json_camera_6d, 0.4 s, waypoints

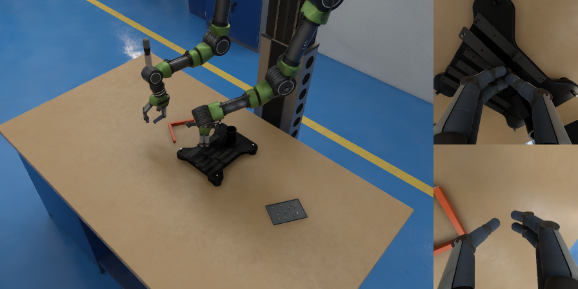R -307 -117 1835, -40 75 53, -90 -21 -38, 18, tips 0 -19 145, 12 17 146, -12 17 147. L -51 -6 1763, -1 70 71, 12 -71 70, 0, tips 0 8 145, 12 -8 146, -12 -1 144. Base. Camera 1330, 2 -70 -71
{"right": {"position": [-0.307, -0.117, 1.835], "rotation": [0.177, 0.627, -0.759, -0.898, -0.212, -0.385], "gripper": 0.018, "thumb": [0.000, -0.019, 0.145], "index": [0.012, 0.017, 0.146], "middle": [-0.012, 0.017, 0.147]}, "left": {"position": [-0.051, -0.006, 1.763], "rotation": [-0.993, -0.096, 0.074, 0.121, -0.707, 0.696], "gripper": 0.000, "thumb": [0.000, 0.008, 0.145], "index": [0.012, -0.008, 0.146], "middle": [-0.012, -0.001, 0.144]}, "base": [0.000, 0.000, 0.000]}

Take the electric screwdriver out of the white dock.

{"right": {"position": [-0.307, -0.117, 1.835], "rotation": [0.177, 0.627, -0.759, -0.898, -0.212, -0.385], "gripper": 0.019, "thumb": [0.000, -0.019, 0.145], "index": [0.012, 0.017, 0.147], "middle": [-0.012, 0.017, 0.147]}, "left": {"position": [-0.050, 0.001, 1.770], "rotation": [-0.995, -0.101, 0.007, 0.075, -0.682, 0.727], "gripper": 0.000, "thumb": [0.000, -0.001, 0.141], "index": [0.012, 0.006, 0.140], "middle": [-0.012, 0.001, 0.143]}, "base": [0.000, 0.000, 0.000]}
